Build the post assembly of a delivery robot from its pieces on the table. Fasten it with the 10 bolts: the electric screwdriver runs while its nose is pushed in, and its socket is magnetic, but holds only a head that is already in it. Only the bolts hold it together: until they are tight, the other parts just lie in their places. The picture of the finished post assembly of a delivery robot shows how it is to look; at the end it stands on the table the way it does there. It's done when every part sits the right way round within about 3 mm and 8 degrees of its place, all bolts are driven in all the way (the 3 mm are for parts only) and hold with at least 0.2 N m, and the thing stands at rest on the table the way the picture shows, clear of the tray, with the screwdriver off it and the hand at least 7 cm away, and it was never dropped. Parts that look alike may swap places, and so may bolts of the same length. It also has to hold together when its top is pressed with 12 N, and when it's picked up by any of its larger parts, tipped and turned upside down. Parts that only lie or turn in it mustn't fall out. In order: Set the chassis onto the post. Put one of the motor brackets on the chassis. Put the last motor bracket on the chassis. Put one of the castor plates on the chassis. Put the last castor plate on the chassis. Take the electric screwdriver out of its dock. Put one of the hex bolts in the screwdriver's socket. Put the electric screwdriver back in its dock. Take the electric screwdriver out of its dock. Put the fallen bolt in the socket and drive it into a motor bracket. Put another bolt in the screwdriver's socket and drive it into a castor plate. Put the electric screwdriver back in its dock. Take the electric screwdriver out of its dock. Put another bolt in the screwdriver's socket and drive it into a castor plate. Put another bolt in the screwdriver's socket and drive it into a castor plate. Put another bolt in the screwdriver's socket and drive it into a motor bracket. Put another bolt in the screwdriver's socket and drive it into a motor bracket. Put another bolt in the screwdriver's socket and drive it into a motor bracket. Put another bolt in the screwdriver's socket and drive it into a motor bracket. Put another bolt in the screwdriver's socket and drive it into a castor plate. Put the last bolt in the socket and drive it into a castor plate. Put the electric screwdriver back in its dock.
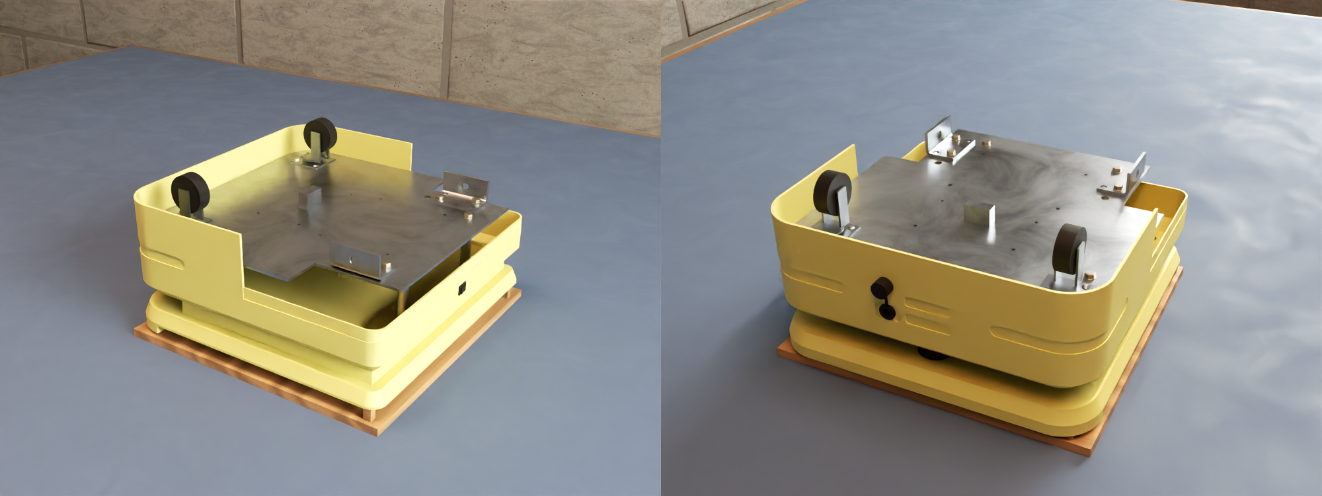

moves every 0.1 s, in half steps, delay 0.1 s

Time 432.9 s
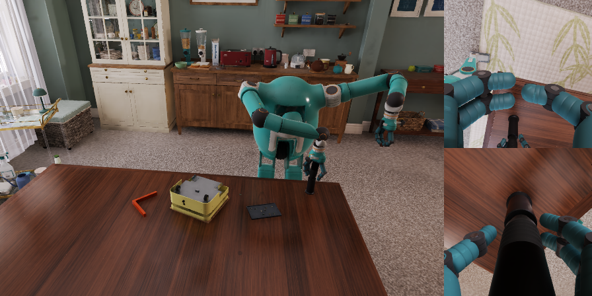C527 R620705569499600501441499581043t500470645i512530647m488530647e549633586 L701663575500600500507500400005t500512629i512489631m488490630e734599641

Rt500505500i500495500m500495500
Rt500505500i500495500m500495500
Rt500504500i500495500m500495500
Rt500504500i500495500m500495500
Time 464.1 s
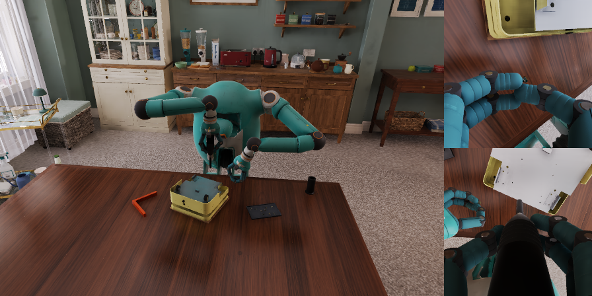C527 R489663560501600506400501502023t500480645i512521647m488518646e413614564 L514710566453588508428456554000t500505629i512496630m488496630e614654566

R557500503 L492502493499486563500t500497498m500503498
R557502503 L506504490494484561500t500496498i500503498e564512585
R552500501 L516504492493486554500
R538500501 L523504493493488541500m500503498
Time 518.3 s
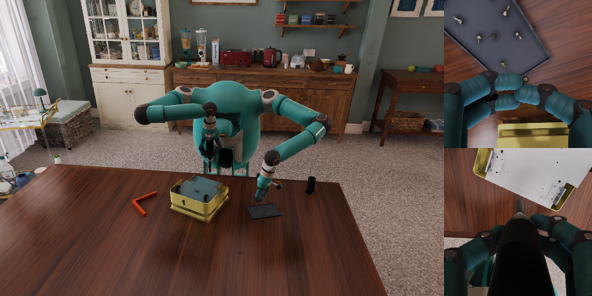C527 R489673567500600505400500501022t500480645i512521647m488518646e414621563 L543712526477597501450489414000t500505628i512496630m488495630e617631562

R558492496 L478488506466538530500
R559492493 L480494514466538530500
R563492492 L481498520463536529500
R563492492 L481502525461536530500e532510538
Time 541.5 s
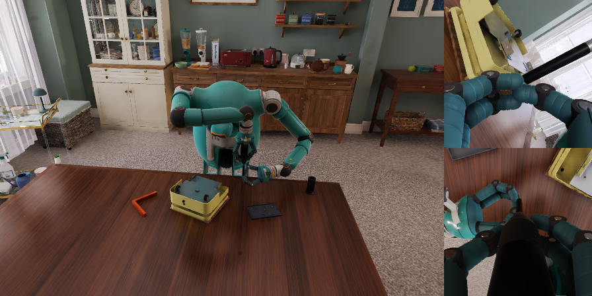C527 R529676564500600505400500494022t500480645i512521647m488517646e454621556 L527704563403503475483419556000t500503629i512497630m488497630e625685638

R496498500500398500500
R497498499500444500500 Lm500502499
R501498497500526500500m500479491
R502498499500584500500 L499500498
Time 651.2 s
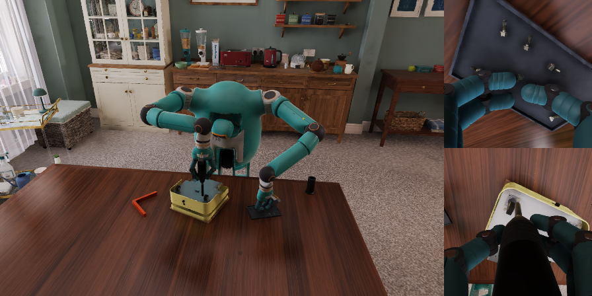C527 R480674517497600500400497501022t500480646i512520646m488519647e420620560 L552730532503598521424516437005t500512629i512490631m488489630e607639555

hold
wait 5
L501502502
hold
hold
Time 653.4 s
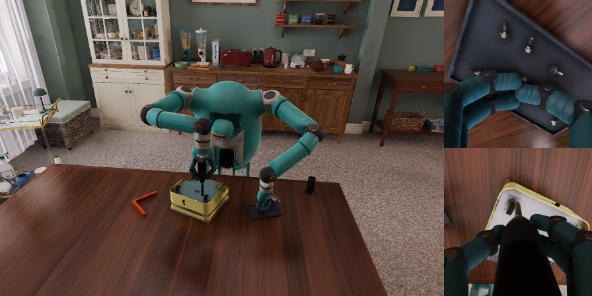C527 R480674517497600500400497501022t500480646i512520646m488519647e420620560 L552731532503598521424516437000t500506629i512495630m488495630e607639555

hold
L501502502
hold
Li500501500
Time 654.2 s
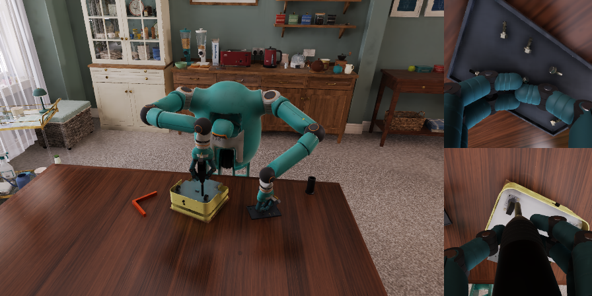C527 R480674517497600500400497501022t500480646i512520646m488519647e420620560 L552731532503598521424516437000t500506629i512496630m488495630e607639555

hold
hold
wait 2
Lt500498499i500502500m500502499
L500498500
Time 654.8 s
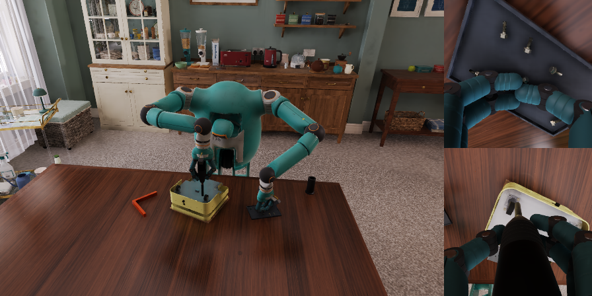C527 R480674517497600500400497501022t500480646i512520646m488519647e420620560 L552731532503598521424516437000t500506629i512496630m488495630e607639555

L498496501
L498488501
L500480500
L502472499
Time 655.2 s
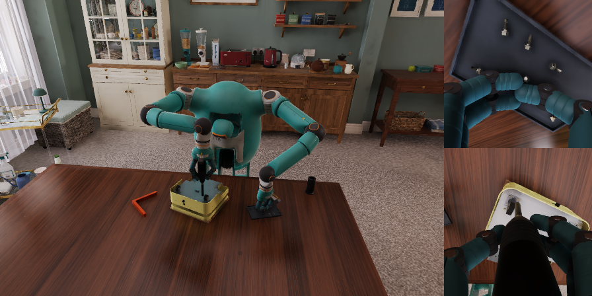C527 R480674517497600500400497501022t500480646i512520646m488519647e420620560 L552729532503598521424516437000t500506629i512496630m488496630e607639555

L502470499
L502476499
L500486500
L500494500
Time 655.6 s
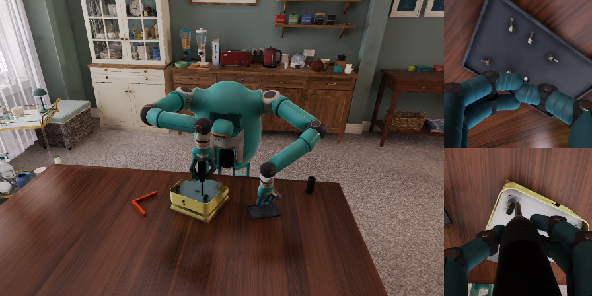C527 R480674517497600500400497501022t500480646i512520646m488519647e420620560 L552724532503598521424516437000t500506629i512496630m488496630e609635555

L500498500
hold
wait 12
R501496502 L500498500
R508490507 L500488500
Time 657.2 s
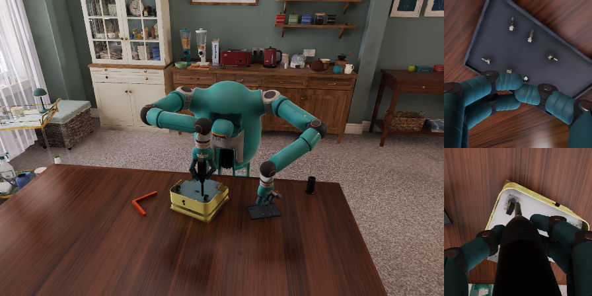C527 R480674517497600500400497501022t500480646i512520646m488519647e420620560 L552723532503598521424516437000t500506629i512496630m488496630e609635555

R517480516 L497474499498502501500
R531468529 L494456496495506507500
R541462540 L488446495489510517500
R548466545 L479462490479516529500
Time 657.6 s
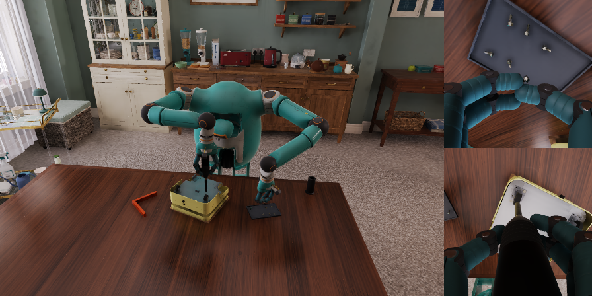C527 R485669522497600500400497501022t500480646i512520646m488519647e422618560 L551716531500598518422511439000t500506629i512496630m488496630e611632556

R554472549 L472480490473524539500
R558482551 L470482495470528542500
R559490553 L470478499469528541500
R557498554503500501500 L471486506466528540500
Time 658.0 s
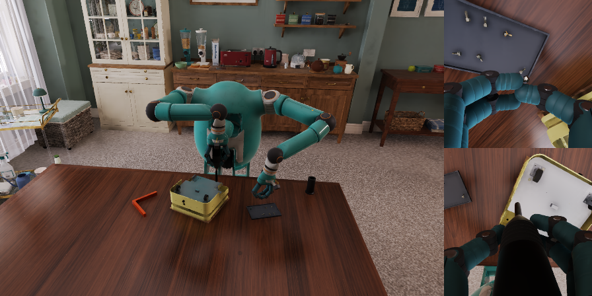C527 R497664533497600500400497501022t500480646i512520646m488519647e428614558 L545710529473596500414476455000t500506629i512496630m488496630e621630563

R559498553 L472496512465528541500
R560498555 L474502520466526540500t500497498i500502499m500502499
R562498556 L475502526466526540500m500503499e534514545
R562500556 L477504534465526541500i500503499
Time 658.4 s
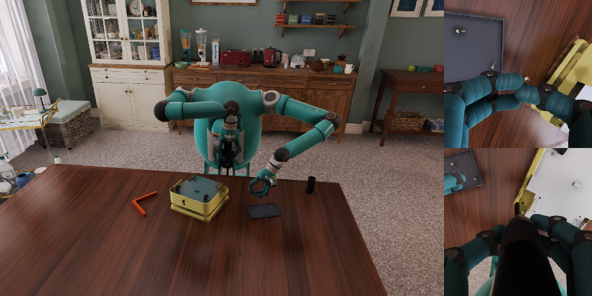C527 R510664545497600501400497501022t500480646i512520646m488519647e437614556 L538709532445582485420443484000t500505629i512496630m488496630e630632573

R557502550 L480504540465522538500t500496497i500503498
R542508537 L485504537473516530500t500495497i500504498m500503498
R529506526 L491500527480510522500m500504498
R524506521 L492502524485508519500
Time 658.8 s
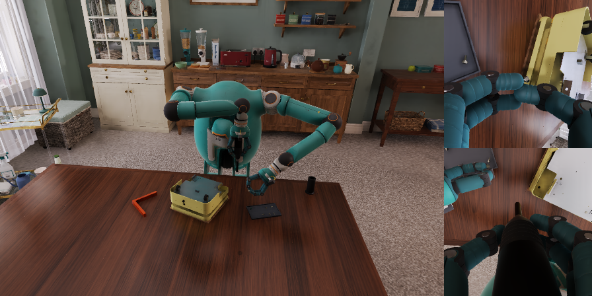C527 R522666555497600501400497501022t500480646i512520646m488519647e449613555 L533709540423559477437423512000t500505629i512497630m488497630e636636582

R524506521 L492504524484508517500
R523506519 L495504525482508518500t500495497
R520508517 L497506529482508518500i500505498
R516510514 L498510530483508520500m500504498
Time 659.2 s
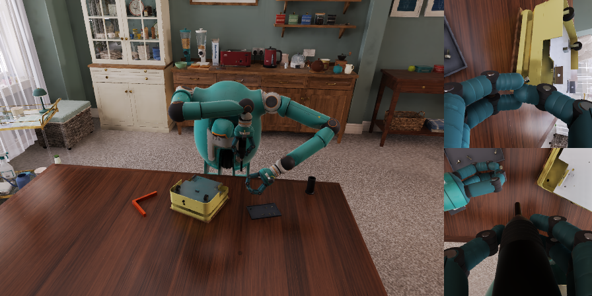C527 R526667559497600501400497501022t500480646i512520646m488519647e453614555 L532710545415547476447418523000t500505629i512497630m488497630e639647591

R513510512 L499510530483506520500
R513510511 L500510531481506521500i500504498
R510512511 L504504543475506526500i500503498m500503498
R508518507 L510496558471506535500
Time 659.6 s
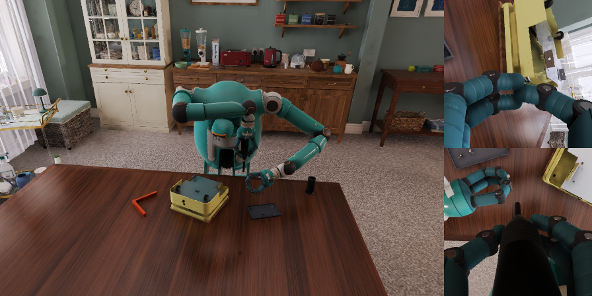C527 R529670562497600501400497501022t500480646i512520646m488519647e456615555 L532711552408530475462415537000t500505629i512498630m488497630e638667612

R504522503 L502490553472504532500
R500522500 L483486533479502524500
R497516499 L473486514488502515500
R499510498 L478492500
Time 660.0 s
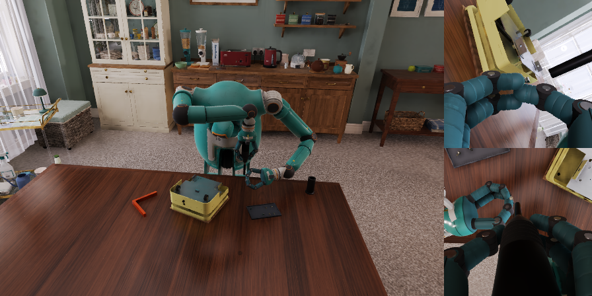C527 R530675563497600501400497501022t500480646i512520646m488519647e457618555 L531708561403506474481417553000t500504629i512498630m488497630e628683635

L487496497
R500500500
hold
hold
R500498500
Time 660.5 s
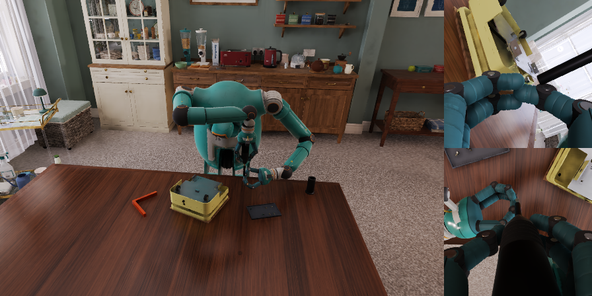C527 R530676562497600501400497501022t500480646i512520646m488519647e457619555 L528707561403504475482417554000t500504629i512498630m488497630e626685635

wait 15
L500498504
L499496507502500499500
L500492509504500498500
L499492507504500498500
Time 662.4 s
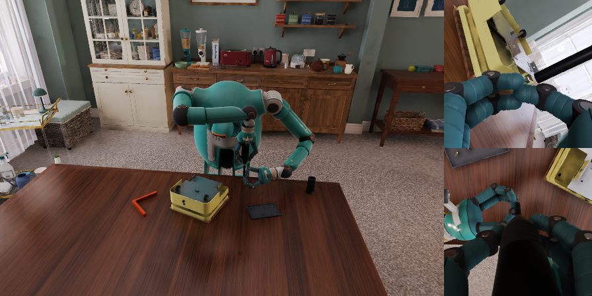C527 R530676562497600501400497501022t500480646i512520646m488519647e457619555 L528706562403505475482417553000t500504629i512498630m488497630e627684636

L500496504
L501498502
hold
hold
hold
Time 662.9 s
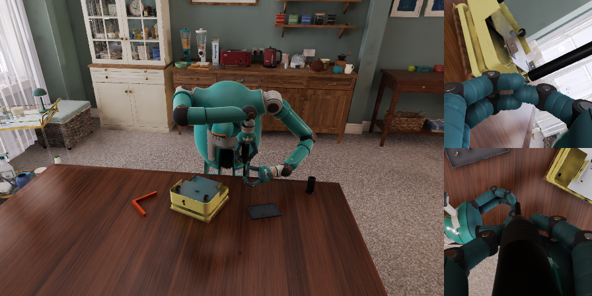C527 R530676562497600501400497501022t500480646i512520646m488519647e457619555 L528706563403506475481417552000t500504629i512498630m488497630e628683636

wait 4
L499498498
hold
L499496498
R500498500500498500500
R500498500500466500500 L500498500
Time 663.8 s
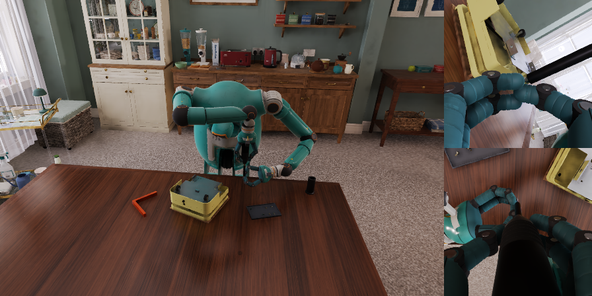C527 R530676562497600501400497501022t500480646i512520646m488519647e457619555 L528705562403506475481417552000t500504629i512498630m488497630e628683635

R499498503500422500500
R497498504500400500500
R497500504500400500500 L500498500
R500498500500460500500
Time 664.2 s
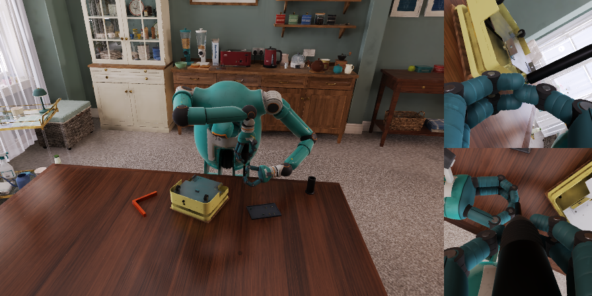C527 R529676563497600499416497446022t500480646i512520646m488519647e457619555 L528705563403506475482417552000t500504629i512498630m488497630e628683635

R502498499500542500500
R504498498500592500500
R504500498500608500500
R501498497500608500500
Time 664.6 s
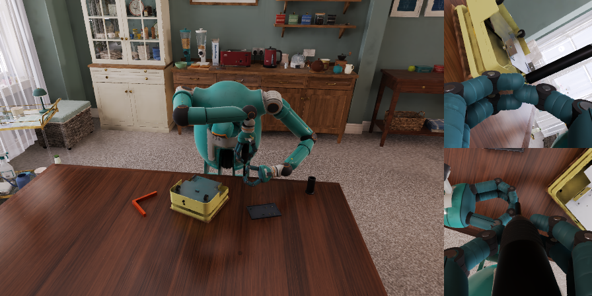C527 R530676562496600500403496477022t500480646i512520646m488519647e457619555 L528705562403506475482417552000t500504629i512498630m488497630e628683635

R501498497500610500500
R501498497500608500500
R499498498500600500500
R499498498502540499500
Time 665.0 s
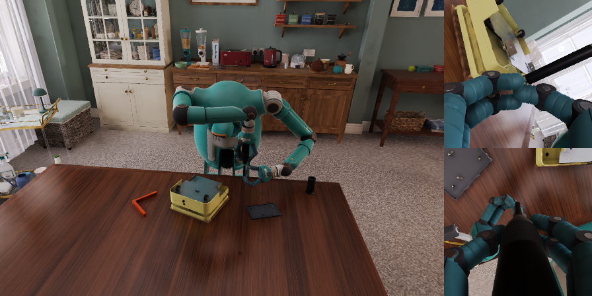C527 R530676562498600503422497563022t500480646i512520646m488519647e457618555 L528705562403506475482417552000t500504629i512498630m488497630e628683635

R500498500502458499500
R499498503500408500500 L500498500
R500498504500394500500
R500498504500392500500
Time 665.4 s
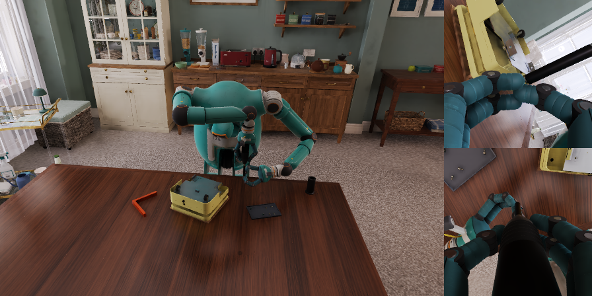C527 R530676562497600502403497524022t500480646i512520646m488519647e457618555 L528705562403506475482416552000t500504629i512498630m488497630e628683635

R499500503500390500500
R498500501500392500500
R498498501500400500500
R499498503500460500500
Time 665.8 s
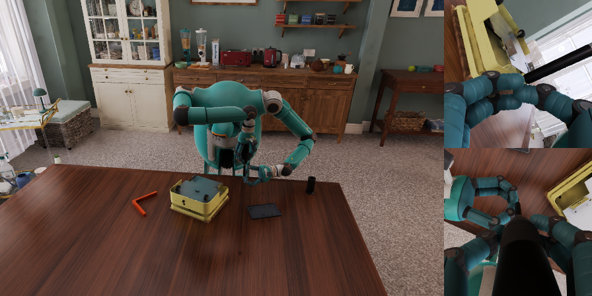C527 R530676562496600499416496446022t500480646i512520646m488519647e458619555 L528705562403506475481417552000t500504629i512497630m488497630e628683635

R501498502502542499500
R502498499502590499500
R503498496500604500500
R502498499500578500500
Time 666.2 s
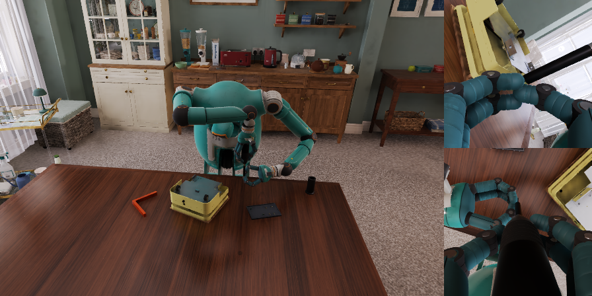C527 R530676562496600501403497476022t500480646i512520646m488519647e457619555 L528705563403506475482417552000t500504628i512497630m488497630e628683635

R500498500500532500500
hold
R500498500500500500500
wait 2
Lt500497498i500502499m500503499
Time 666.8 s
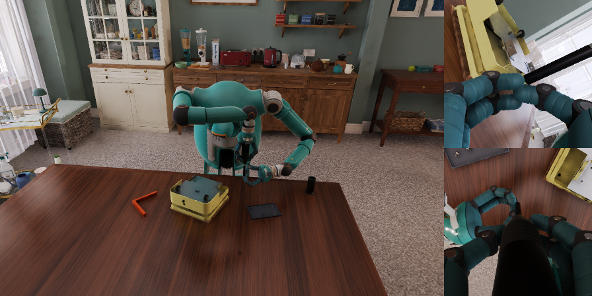C527 R530676562497600501400497501022t500480646i512520646m488519647e457618555 L528705562403506475482417552000t500504628i512498630m488497630e628683635

Lt500498499m500502499
L500502500i500501499m500501499
L502506499t500499499m500501499
L500512500
Rm500476490 L499518498
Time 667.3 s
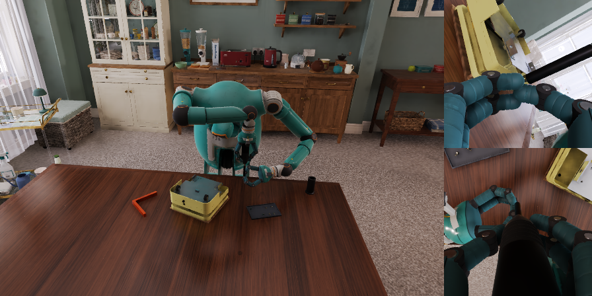C527 R530676562497600501400497501022t500480646i512520646m488519647e457618555 L528705562403506475482417552000t500504628i512497630m488496630e628683635

L500516500
L498508501
hold
L500500500
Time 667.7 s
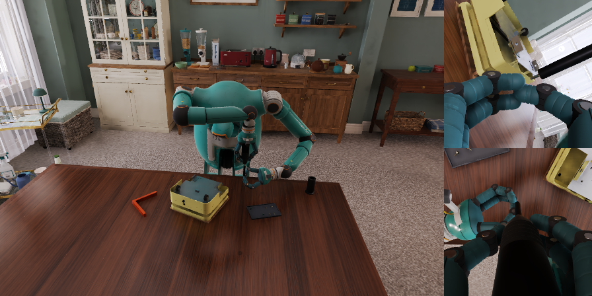C527 R530676562497600501400497501022t500480646i512520646m488519647e457618555 L528708562403506475482417552000t500504628i512498629m488496630e627685636

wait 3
Lt500499500
hold
Li500500501
Lm500501500
hold
hold
Lt500499500i500499500
hold
hold
R500496500 L505500502t500500499i500499500m500500499
R500492500 L516500505t500503500i500497500m500498500
R500480500 L524502512504506498500t500506500i500494500m500495500e517482503
R500466500 L527504522507514496500t500506500i500493500m500494500
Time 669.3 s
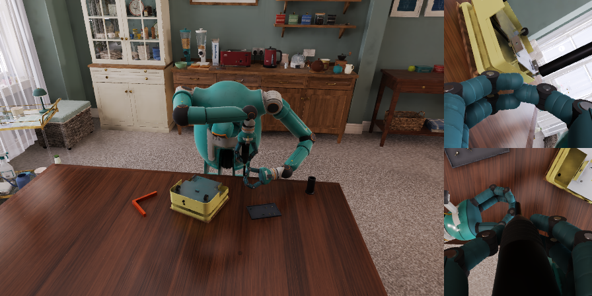C527 R530676562497600501400497501022t500480646i512520646m488519647e457618555 L530708563403506475481417552000t500505629i512496630m488495630e627684637

R496448497 L503502528514526493500
R490430489 L459502530525538487500t500502500
R476430474 L439502529529544478500
R456448453 L448502529528544468500
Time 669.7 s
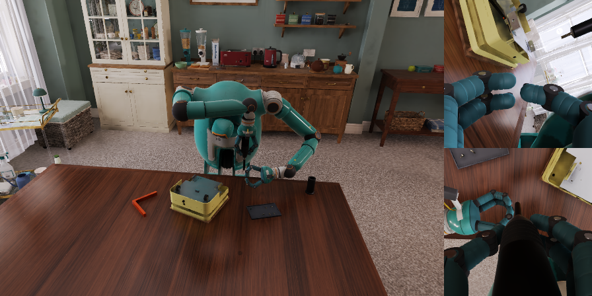C527 R529665561497600501400497501022t500480646i512520646m488519647e456612556 L529709569401513494486412545004t500511629i512490630m488490630e632679627

R442468440 L470500524526538459500
R435480434 L489496517523532452500
R435490434 L505496506520524447500
R435496434 L520496494516516443500
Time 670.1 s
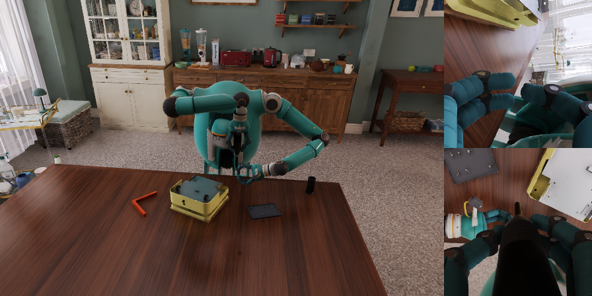C527 R517657549497600502400497501022t500480646i512520646m488519647e446609556 L521709575412538527471410533005t500511629i512489630m488489630e633668599

R435496434 L536496482509506439500
R435496434e454488508 L547494469505498439500
R438498435 L555496458500492439500
R438504433 L561500448494486440500
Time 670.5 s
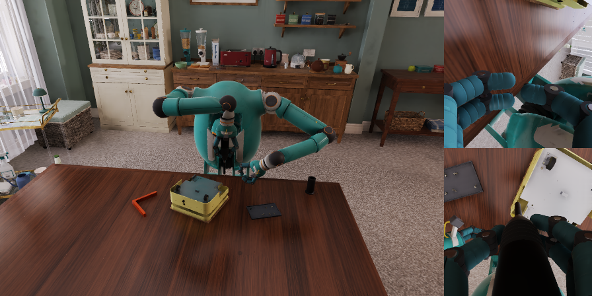C527 R503656534497600502400497501022t500480646i512520646m488519647e435609557 L529709572438570536436428528005t500511629i512489630m488489630e632653582

R439518434 L564504440491482446500
R441538438 L563516439489480452500
R454550449 L561524439484478456500
R467552465 L558528439483476462500
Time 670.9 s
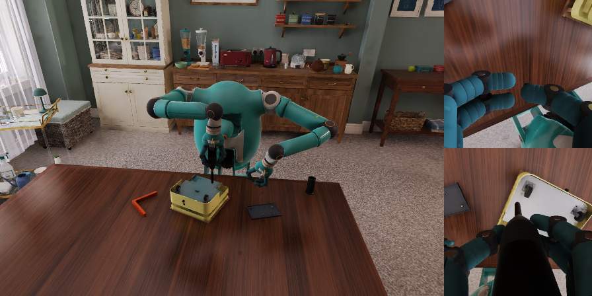C527 R489661520497600502400497501022t500480646i512520646m488519647e428612558 L544711559468591525410462521005t500511629i512489630m488489630e630643575

R480546479 L558530437480476465500
R491542491 L556528438479474468500
R497534499 L547522447482478473500
R499524503 L536516461486484482500
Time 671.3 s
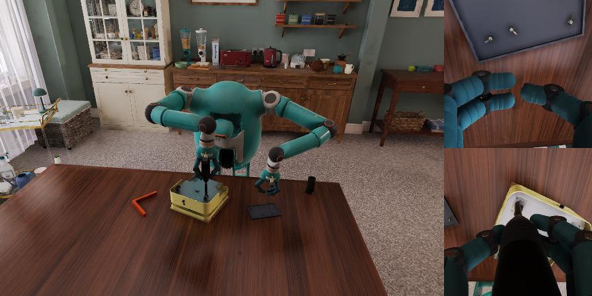C527 R484672514497600502400497501022t500480646i512520646m488519647e426617558 L557718545491599507401490506005t500511629i512489630m488489630e628642572

R501512502 L520510478492490488500
L507504492
hold
hold
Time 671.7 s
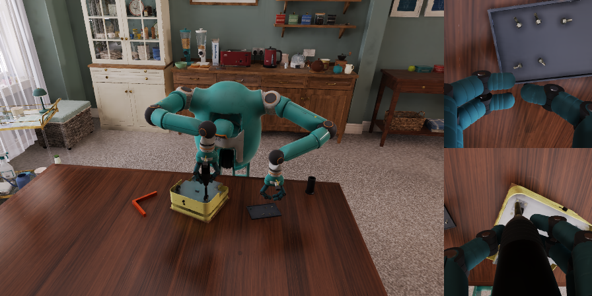C527 R484676515497600501400497501022t500480646i512520646m488519647e426619558 L563720539500600500400500498005t500511629i512489630m488489630e627642571

hold
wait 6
R498502501
R498506501
R498514501
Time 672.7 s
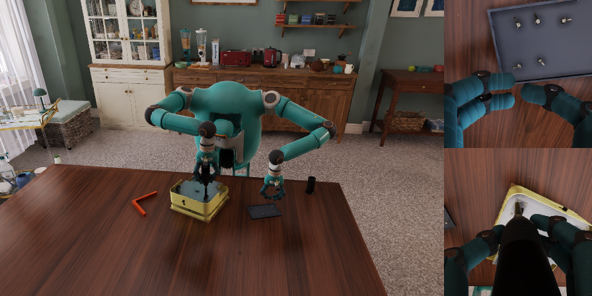C527 R484676515496600501400496501022t500480646i512520646m488519647e426620558 L562720539500600500400500498005t500511629i512489630m488489630e627642571

R499520503
R499520503
R501514502
R500508500
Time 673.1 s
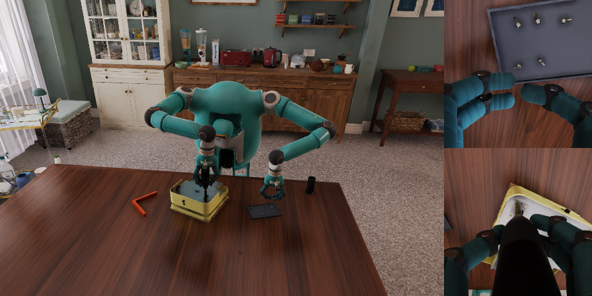C527 R484681515496600501400496501022t500480646i512520646m488519647e425622558 L562720539500600500400500498005t500511629i512489630m488489630e627642571

R500504500
hold
R500500500
hold
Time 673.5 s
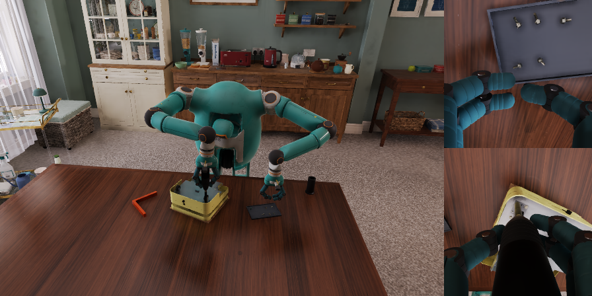C527 R484682515496600501400496501022t500480646i512520646m488519647e425622558 L562720539500600500400500498005t500511629i512489630m488489630e627642571

R500498500
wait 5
R500498500
R500502500
R500506500
hold
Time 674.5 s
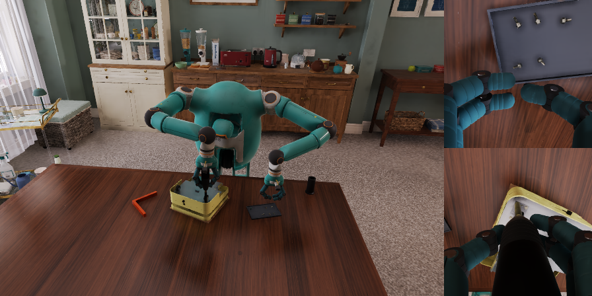C527 R484682515497600501400497501022t500480646i512520646m488519647e425623558 L563720539500600500400500498005t500511629i512489630m488489630e627642571

hold
hold
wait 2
R500502500
R500508500
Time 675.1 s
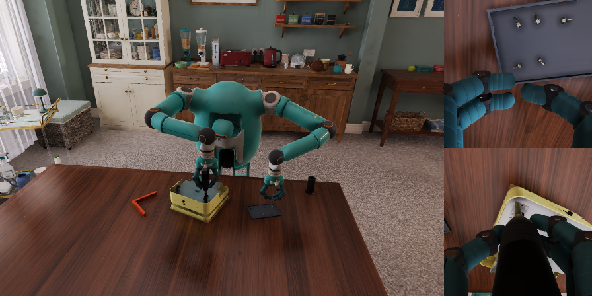C527 R484683515497600501400497501022t500480646i512520646m488519647e425623558 L562720539500600500400500498005t500511629i512489630m488489630e627642571

R498512501
R498514501
Ri500474488
hold
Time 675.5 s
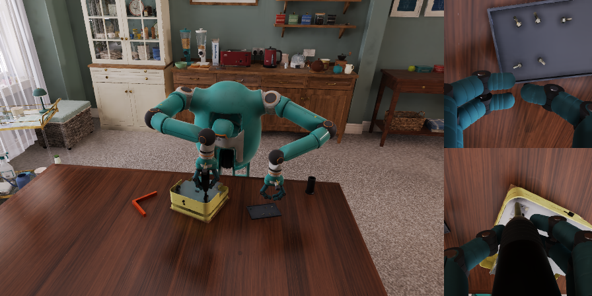C527 R484684515497600501400497501022t500480646i512520646m488519647e425624558 L563720539500600500400500498005t500511629i512489630m488489630e627642571

R498508501
R498510501
hold
R497510504
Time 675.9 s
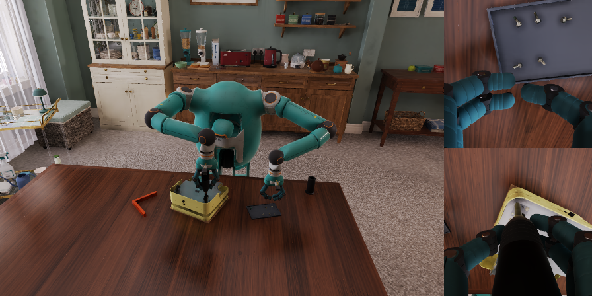C527 R484684515497600501400497501022t500480646i512520646m488519647e425624558 L563720539500600501400500498005t500511629i512489630m488489630e627642571

hold
hold
hold
hold
